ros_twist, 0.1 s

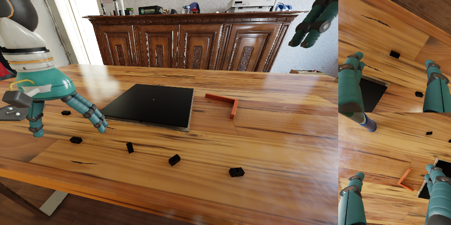R 420 -327 997, 0 0 -100, 0 100 0, 126, tips 0 -75 146, 12 74 147, -12 74 147. L 444 225 802, 0 0 -100, -11 99 0, 126, tips 0 75 146, 12 -74 147, -12 -74 147. Base. Camera 193 -6 1001, 84 -6 -54, -7 -100 0

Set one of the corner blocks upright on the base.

right_twist: {linear: {x: 0.000, y: 0.000, z: 0.000}, angular: {x: 0.00, y: 0.00, z: 0.00}}
right_gripper: {position: 0.126}
right_thumb: {thumb_x: 0.000, thumb_y: 0.000, thumb_z: 0.000}
right_index: {index_x: 0.000, index_y: 0.000, index_z: 0.000}
right_middle: {middle_x: 0.000, middle_y: 0.000, middle_z: 0.000}
left_twist: {linear: {x: 0.000, y: 0.000, z: 0.000}, angular: {x: 0.00, y: 0.00, z: 0.00}}
left_gripper: {position: 0.119}
left_thumb: {thumb_x: 0.000, thumb_y: -0.080, thumb_z: 0.000}
left_index: {index_x: 0.000, index_y: 0.080, index_z: 0.000}
left_middle: {middle_x: 0.000, middle_y: 0.080, middle_z: 0.000}
cmd_vel: {linear: {x: 0.000, y: 0.000}, angular: {z: 0.00}}
